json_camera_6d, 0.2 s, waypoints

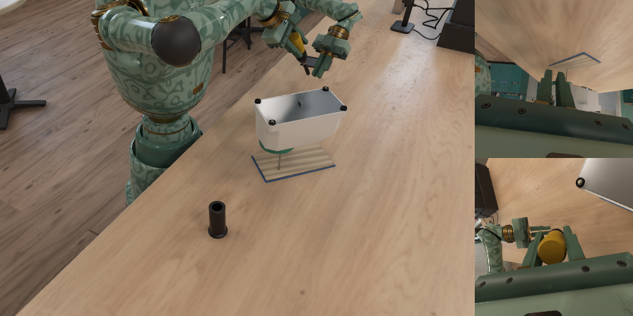R 170 -301 1094, 62 41 67, -41 90 -17, 32. L 258 -273 1293, -46 89 1, 74 39 -55, 8. Base. Camera 786, 1 -75 -66
{"right": {"position": [0.170, -0.301, 1.094], "rotation": [0.668, 0.169, -0.725, -0.408, 0.898, -0.167], "gripper": 0.032}, "left": {"position": [0.258, -0.273, 1.293], "rotation": [0.490, 0.252, 0.835, 0.738, 0.391, -0.551], "gripper": 0.008}, "base": [0.000, 0.000, 0.000]}

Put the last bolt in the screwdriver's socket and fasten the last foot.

{"right": {"position": [0.146, -0.304, 1.052], "rotation": [0.667, 0.171, -0.725, -0.466, 0.855, -0.228], "gripper": 0.022}, "left": {"position": [0.271, -0.289, 1.339], "rotation": [0.703, 0.245, 0.668, 0.577, 0.353, -0.737], "gripper": 0.010}, "base": [0.000, 0.000, 0.000]}
